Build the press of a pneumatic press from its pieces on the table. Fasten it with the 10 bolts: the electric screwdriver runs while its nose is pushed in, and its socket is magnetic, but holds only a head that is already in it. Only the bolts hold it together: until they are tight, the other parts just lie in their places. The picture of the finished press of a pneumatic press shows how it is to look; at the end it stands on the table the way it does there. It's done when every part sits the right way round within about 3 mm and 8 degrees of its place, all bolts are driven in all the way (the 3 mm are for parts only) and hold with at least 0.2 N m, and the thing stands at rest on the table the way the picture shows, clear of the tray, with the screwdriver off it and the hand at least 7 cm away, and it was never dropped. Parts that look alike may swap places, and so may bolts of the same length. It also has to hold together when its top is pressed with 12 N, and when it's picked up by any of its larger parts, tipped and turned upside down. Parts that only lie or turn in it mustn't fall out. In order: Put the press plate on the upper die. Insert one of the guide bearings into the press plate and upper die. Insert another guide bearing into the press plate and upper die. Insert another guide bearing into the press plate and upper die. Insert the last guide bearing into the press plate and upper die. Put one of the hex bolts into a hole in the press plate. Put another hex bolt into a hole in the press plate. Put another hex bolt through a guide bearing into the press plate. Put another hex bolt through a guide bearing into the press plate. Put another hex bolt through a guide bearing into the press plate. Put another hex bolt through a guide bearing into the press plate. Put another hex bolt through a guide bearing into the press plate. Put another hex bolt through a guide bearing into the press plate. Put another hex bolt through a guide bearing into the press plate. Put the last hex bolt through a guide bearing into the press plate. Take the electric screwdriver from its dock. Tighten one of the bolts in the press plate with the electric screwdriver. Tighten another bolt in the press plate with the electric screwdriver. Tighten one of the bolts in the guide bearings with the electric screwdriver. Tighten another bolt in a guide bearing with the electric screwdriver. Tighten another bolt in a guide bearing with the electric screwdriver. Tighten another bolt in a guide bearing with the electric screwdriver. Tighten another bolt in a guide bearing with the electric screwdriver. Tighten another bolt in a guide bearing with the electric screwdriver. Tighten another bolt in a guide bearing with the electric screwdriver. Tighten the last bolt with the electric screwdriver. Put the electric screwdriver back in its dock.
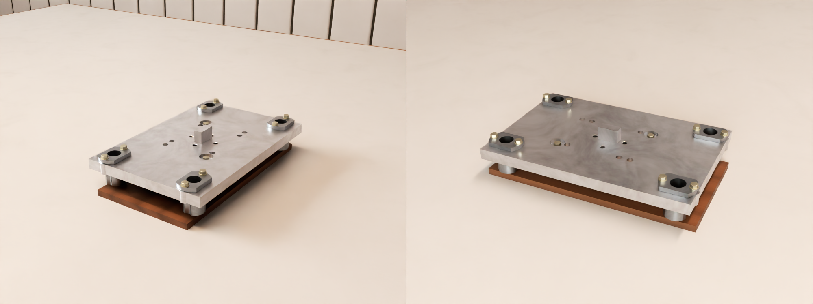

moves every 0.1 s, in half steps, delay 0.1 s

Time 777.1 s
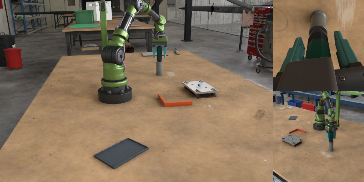C518 R536582662499600499599501489056e498500599

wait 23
R500498500
R499494498
R501486497
R502476499
R503468501
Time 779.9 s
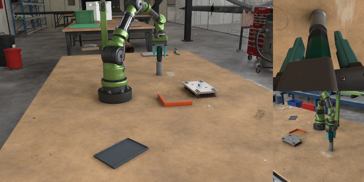C518 R536580662499600499599501489056e497499599

R500460500
R500456500
R498454501
R496458501
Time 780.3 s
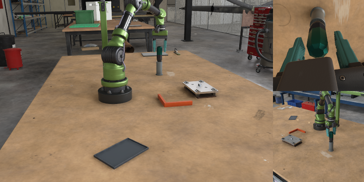C518 R536571662499600499599501489056e497498597

R498466501
R498474501
R500482500
R500488500
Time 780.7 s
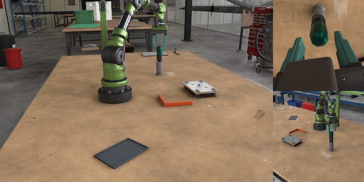C518 R535564662499600499599501489056e496496596

hold
hold
hold
hold
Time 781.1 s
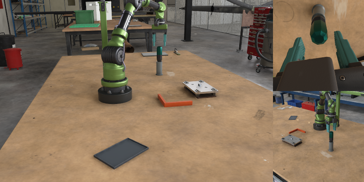C518 R535562662499600499599501489056e496496596

hold
hold
hold
hold
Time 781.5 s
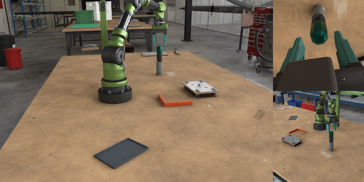C518 R535562662499600499599501489056e496496596

hold
hold
hold
hold
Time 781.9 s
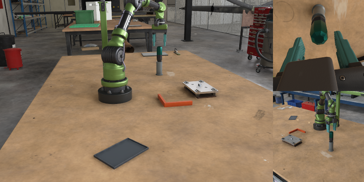C518 R535562662499600499599501489056e496496596

done
